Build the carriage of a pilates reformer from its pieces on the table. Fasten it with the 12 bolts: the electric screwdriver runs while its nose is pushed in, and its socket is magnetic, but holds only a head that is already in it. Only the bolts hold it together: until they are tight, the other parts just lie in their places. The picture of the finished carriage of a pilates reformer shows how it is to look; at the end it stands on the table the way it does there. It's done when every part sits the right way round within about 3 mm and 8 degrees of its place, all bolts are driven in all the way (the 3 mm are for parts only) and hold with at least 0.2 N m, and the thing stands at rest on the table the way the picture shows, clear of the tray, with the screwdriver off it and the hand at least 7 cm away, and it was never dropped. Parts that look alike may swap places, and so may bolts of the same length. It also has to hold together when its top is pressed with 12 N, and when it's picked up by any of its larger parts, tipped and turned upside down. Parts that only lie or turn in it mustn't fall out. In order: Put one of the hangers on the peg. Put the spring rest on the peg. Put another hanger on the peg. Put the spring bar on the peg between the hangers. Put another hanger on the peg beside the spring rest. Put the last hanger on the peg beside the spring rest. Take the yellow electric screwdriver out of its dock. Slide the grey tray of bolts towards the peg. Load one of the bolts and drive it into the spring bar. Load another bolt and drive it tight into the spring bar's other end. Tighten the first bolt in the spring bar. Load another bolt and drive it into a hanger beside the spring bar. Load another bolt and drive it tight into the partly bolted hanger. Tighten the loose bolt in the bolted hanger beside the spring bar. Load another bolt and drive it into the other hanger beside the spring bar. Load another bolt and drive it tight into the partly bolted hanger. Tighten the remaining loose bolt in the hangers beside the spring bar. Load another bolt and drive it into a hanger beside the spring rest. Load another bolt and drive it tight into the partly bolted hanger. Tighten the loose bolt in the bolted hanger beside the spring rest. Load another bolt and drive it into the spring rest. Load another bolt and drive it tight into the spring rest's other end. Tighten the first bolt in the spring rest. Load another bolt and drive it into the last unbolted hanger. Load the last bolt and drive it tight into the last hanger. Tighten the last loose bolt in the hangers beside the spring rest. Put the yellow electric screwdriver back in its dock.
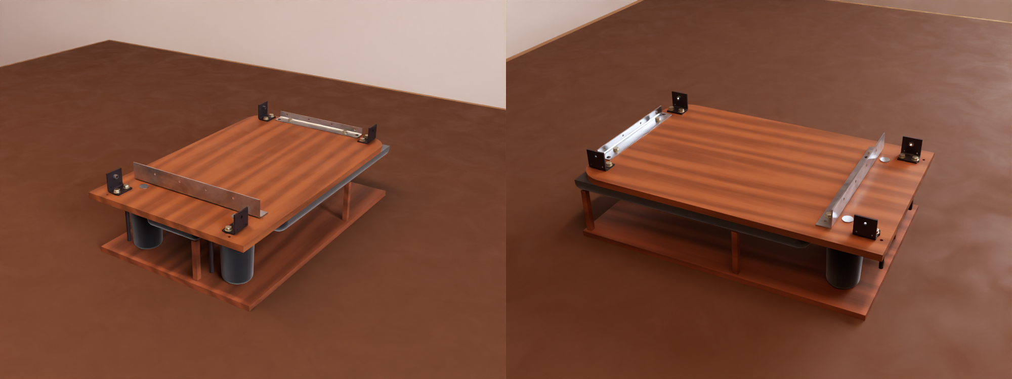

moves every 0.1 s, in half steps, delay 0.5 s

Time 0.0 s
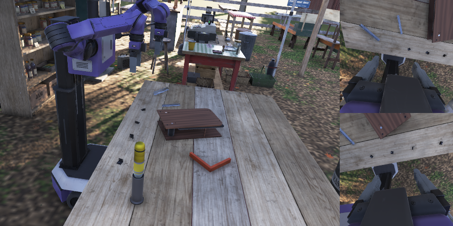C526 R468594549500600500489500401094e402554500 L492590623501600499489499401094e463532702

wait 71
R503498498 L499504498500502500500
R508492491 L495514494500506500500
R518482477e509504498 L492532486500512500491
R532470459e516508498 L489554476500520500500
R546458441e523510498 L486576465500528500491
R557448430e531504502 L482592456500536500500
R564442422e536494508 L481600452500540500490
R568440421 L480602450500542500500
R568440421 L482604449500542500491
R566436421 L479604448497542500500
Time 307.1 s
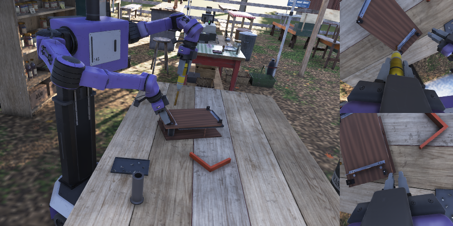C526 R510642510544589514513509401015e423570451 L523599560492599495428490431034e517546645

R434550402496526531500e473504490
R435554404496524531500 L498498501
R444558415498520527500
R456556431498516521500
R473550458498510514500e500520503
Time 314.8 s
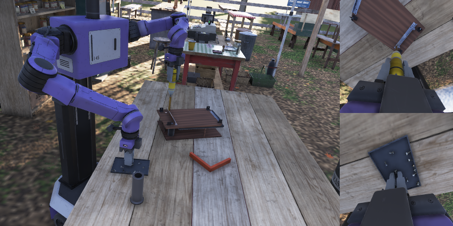C526 R474669465500600500477500403008e404573443 L514607559500600498425499434034e518546643

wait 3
L498500501
L497500502
L496500501
hold
L500502500
L503502498
L502504499
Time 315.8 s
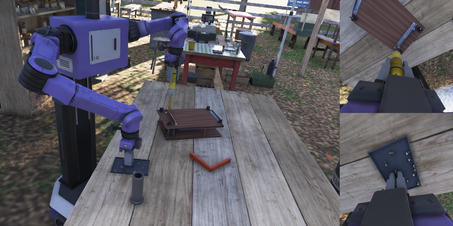C526 R474669465500600500477500403008e404573443 L513607559500600498425499434034e518546643

L502504499
L500502500
hold
hold
hold
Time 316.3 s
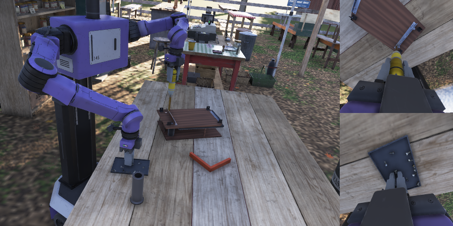C526 R474669465500600500477500403008e404573443 L513608559500600498425499434034e518546643

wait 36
R500502500
R500506500
R498508501
R498508501
R500508500
R500508500
R500500500 L500498500
hold
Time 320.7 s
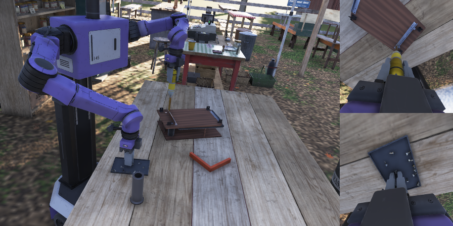C526 R474670465500600500477500403008e404573443 L513608559500600498425499434034e519546643

hold
hold
hold
hold
hold
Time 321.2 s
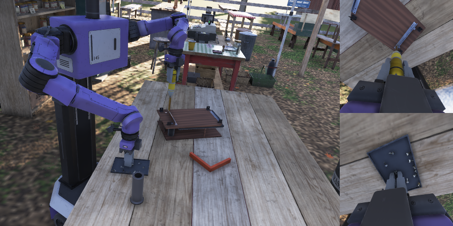C526 R474671465500600500477500403008e405573443 L513608559500600498425499434034e519546643

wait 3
L503500500
hold
L504500502
L504502502
L501506502
L500508500
L497512500
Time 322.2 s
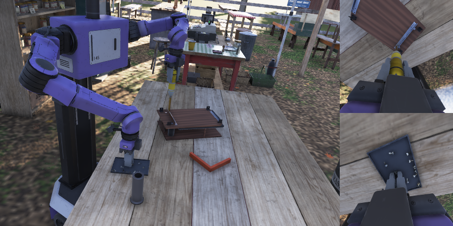C526 R474671465500600500477500403008e404573443 L514608559500600498425499434034e519546643

L499512498
hold
hold
hold
hold
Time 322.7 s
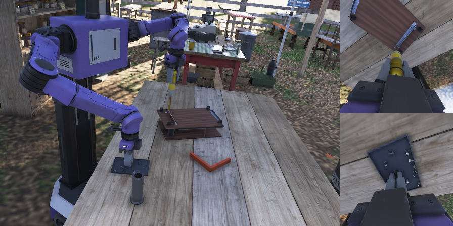C526 R474671465500600500477500403008e404573443 L514609559499600498425498434034e518547643

hold
hold
L500504500
hold
hold
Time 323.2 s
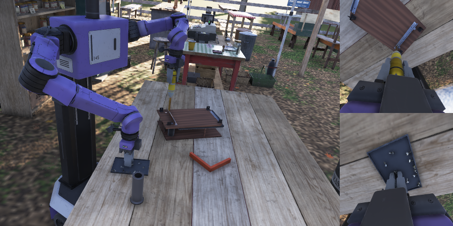C526 R474671465500600500477500403009e404573443 L513609559500600498425499434034e519547643

L501504502
hold
hold
L500500500
L502498499
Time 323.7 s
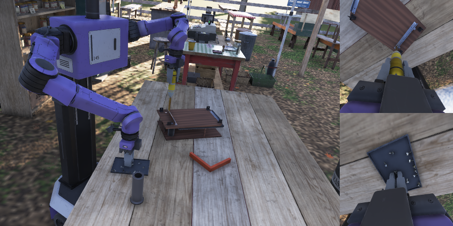C526 R474671465500600500477500403008e404573443 L513609559500600498425499434034e519547643

L502498499
hold
hold
hold
hold
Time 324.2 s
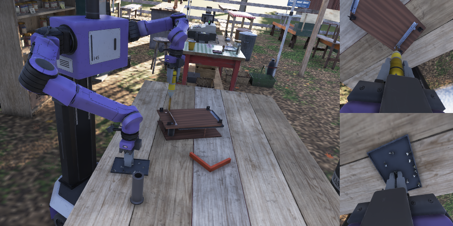C526 R474671465500600500477500403008e404573443 L514609559500600498425499434034e518547643

R500500500500500500497
hold
hold
R500500500500500500497
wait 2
R500500500500500500505
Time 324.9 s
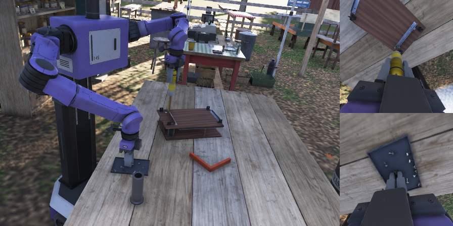C526 R474671465500600500477500403002e404573443 L514609559500600498425499434034e519546643

hold
hold
hold
hold
hold
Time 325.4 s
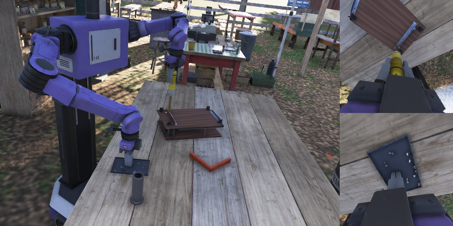C526 R474671465500600500477500403002e404573443 L514609559500600498425499434034e519546643

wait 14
R500496500500500500490
R500486500
R502472503502498499500
R511456512502494496500
R525446526504488492500
R544444549506478485500e507488500
R560446567510470480500
R569450578510466477500
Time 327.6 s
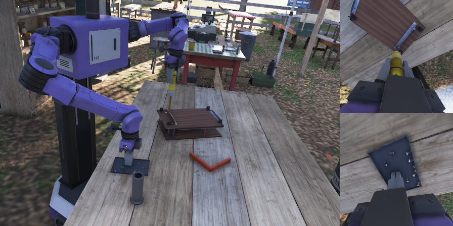C526 R474669465500600500477500403001e404573443 L514609559500600498425499434034e519546643

R570450580511466474500e526500508
R568456581511464474500
R567460580512464473500
R569462578512464473500e532512513
R569464578512466473500
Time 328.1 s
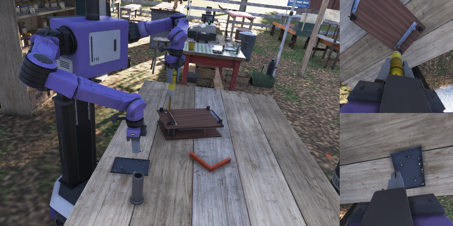C526 R482658474510599505492506401001e405569443 L514609559500600498425499434034e518547643

R570466577511466474500
R572470579511464474500e541520522
R572474583511464474500
R571478584512464473500
R569482586512466473500e545534534
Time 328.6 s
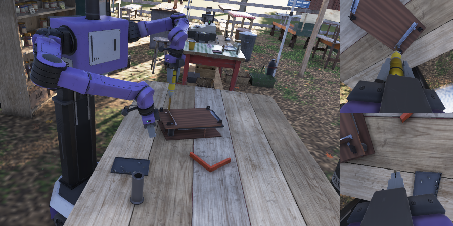C526 R497648492525595518521513403001e412570445 L514609559500600498425499434034e518547643

R567486582512466473500
R564492582511466474500
R564498582511464474500e545546546
R564500585511464474500
R564502585512466473500
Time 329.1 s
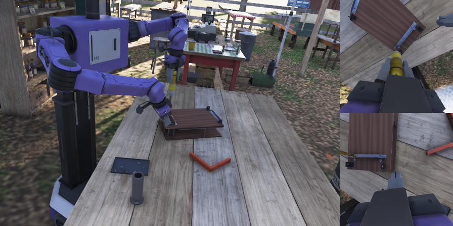C526 R513642510535587535549514414001e422574450 L514609559500600498425499434034e518547643

R563502580512466473500e542552566
R556512571509470476500
R541526554507476482500
R526538535504486489500
R513546518
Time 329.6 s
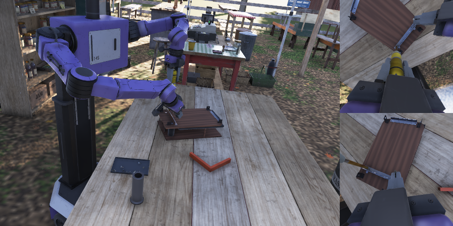C526 R528641529539576552573509432001e432583460 L514609559500600498425499434034e518546643

R506544505500498497500
R502534499
R500522500
R500512500
Re495510504
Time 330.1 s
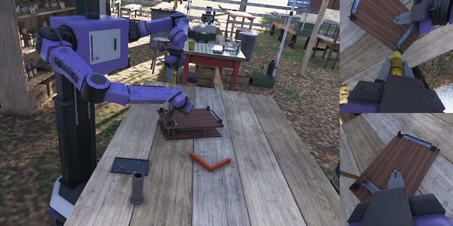C526 R538645542538567564585502448001e440592474 L514609559499600498425498434034e518547643

hold
hold
hold
hold
hold
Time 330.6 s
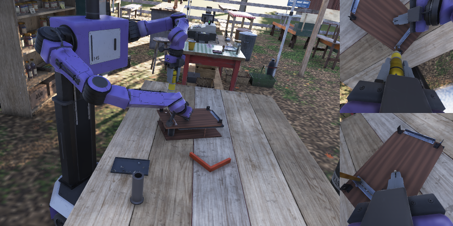C526 R538650543538566564586501448001e440595477 L514609559500600498425499434034e518547643

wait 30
L500496500
L500488500
L503470500
L508448501498500501500
L528434504491500504500
L555432506481500512500
L581442514470500517500
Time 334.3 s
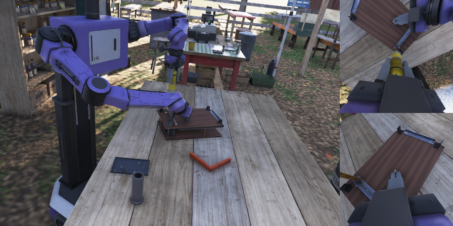C526 R538650543538566564586501448001e440596477 L514609559500600498425499434034e518547643

L598458521466500521500
L605482526463500520500
L608504524463500520500
L603528520463498520500
L596548518467498520500
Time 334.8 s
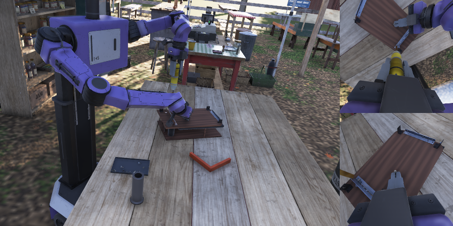C526 R538650543538566564586501448001e440597477 L518599559497600493425494434034e516545646

L577558512474498515500
L547556502482500509500
L520546493e506522495
L500534487496500501500
L495524486
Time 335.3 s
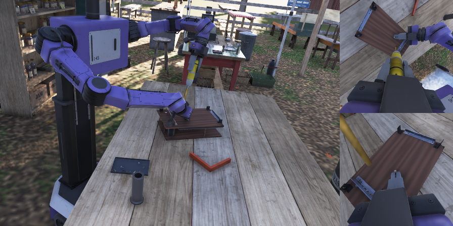C526 R538650543538567564586501448001e440596477 L540595564481592466429463440034e513552656

L494516489
R499504498 L495510494
hold
hold
hold
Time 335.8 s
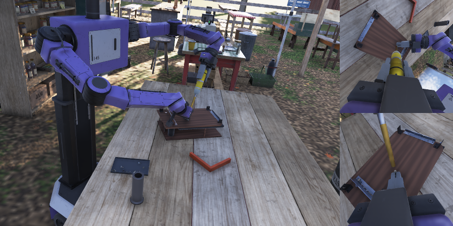C526 R538650543538566564586501448001e440596478 L550606565474585454432451446034e514558656

hold
hold
hold
hold
hold
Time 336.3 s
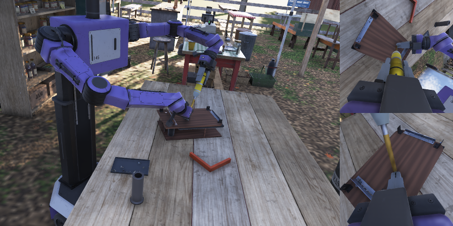C526 R538650543538567564586501448001e440596477 L550609564475585454432451446034e514558655

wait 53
L500498497
L501496494
L500496493
L500498493
L499504496
L498510494
L496512495
L498510494
L499508496
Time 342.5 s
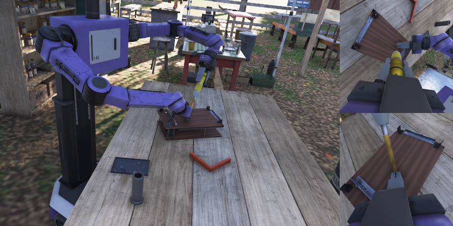C526 R538650543538566564586501448001e440596477 L550608563474585454432451446034e514558655

hold
R500500500 L500502500
R502498499 L500498500
hold
hold
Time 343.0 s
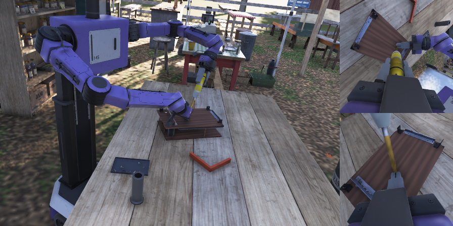C526 R538650543538567564585501448001e440596477 L549609563474585454432450446034e515558655

hold
R500498500
L498500501
hold
hold
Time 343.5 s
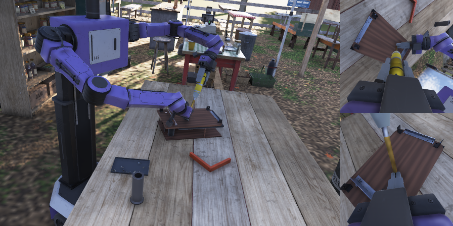C526 R538650542538567564586501448001e440596477 L550609563474585454432450446034e515558655

L499500498501500502500
hold
hold
hold
hold
hold
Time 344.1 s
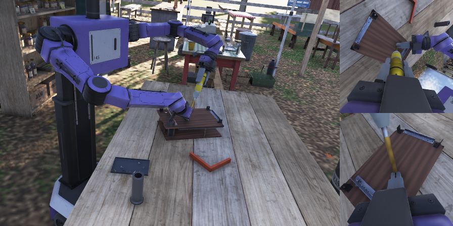C526 R538650542538567564586501448001e440596477 L550609563475585454432450446034e514558655

hold
hold
hold
hold
hold
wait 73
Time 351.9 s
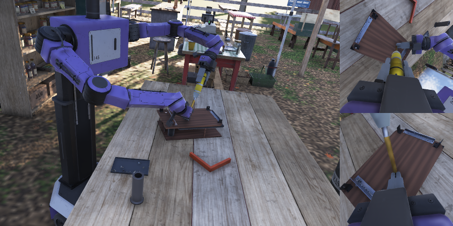C526 R538650542538567564586501448001e440596477 L550609563474585454432450446034e515558655

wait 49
R500500500502500499515
R500500500502500499512
hold
hold
R498498497 L500492503
R496494495 L504486505
R493484488 L504476509
R489472478 L508464514
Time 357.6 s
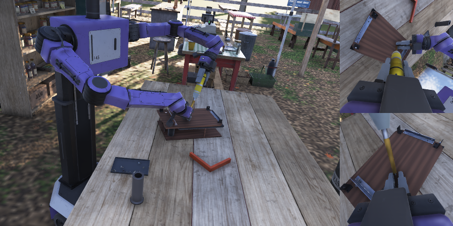C526 R538650543538567564586501448013e440596477 L549610563474585454432450446034e515558654

R483460468500504503500 L498458504503500498500
R475456456496508505500 L479458478512500493500
R464460445492514513500e471460442 L456462451520500487500
R454474429487522520500 L442468429526500485500
R447484420486530525503 L436474421528500484500
R442492413485532526500e461446442 L436478418528500484500e527458420
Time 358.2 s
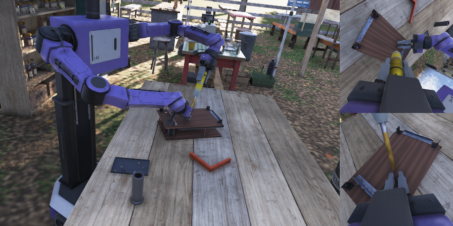C526 R538648541538566564586501448013e439595475 L550606564474585454432450446034e514558655

R441496412483534528495 L436484418528500484500
R442502413483532528500e463454458 L434492419528500484500
R442506413484532529500 L433500418527500482500
R441514412484532529500e468464471 L434506419527500482500
R441520412483534530500 L442514429524500485500
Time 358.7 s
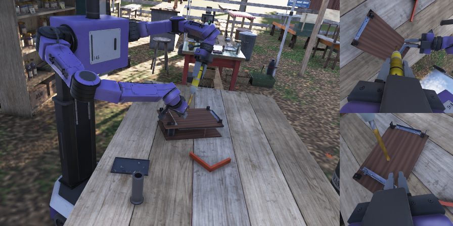C526 R530641528539574555578505437016e433585462 L542599554482593468429465439034e518551647

R440526413482534529500e470474477 L456526448517500490500e498486414
R438530414482534529503 L474532469
R438536414482534529500 L488534487
R438542414483532530496e478486487 L495528496500500500500
R436548411484532529500 L498522501
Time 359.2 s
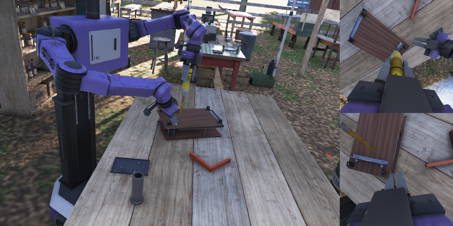C526 R517641508534587536558511419011e424575452 L528598536495599490426489434034e521540624

R436550408483534528500 L498512501
R436552408483534528500e485500494 L497504500
R443556420484530525500
R455558436487524522500
R469556458491516514500 L500500500
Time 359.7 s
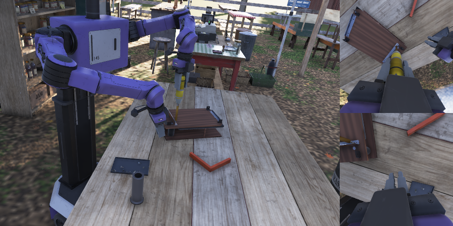C526 R504648489521596517532509406008e418570448 L522605528500600497425498433034e521539612

R484546479
R494532495 L500500500
hold
hold
hold
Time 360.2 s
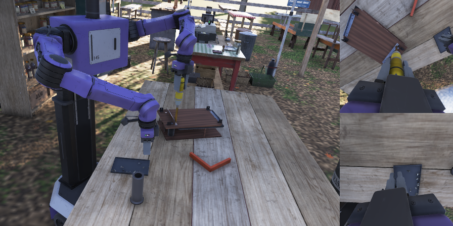C526 R490660470504600503508502400008e415570447 L521607528500600498425499433034e522539612

hold
hold
R500500500
hold
hold
